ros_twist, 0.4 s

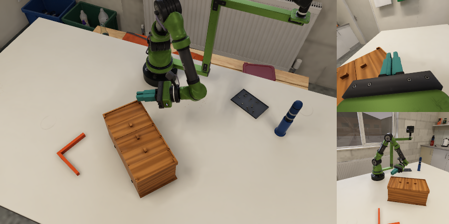R 294 39 188, 30 -93 -19, -95 -31 0, 6. Camera 871 370 1014, -54 -20 -82, -36 93 1

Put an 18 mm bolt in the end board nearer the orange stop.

twist: {linear: {x: -0.002, y: -0.001, z: -0.004}, angular: {x: 0.00, y: 0.00, z: 0.00}}
gripper: {position: 0.000}
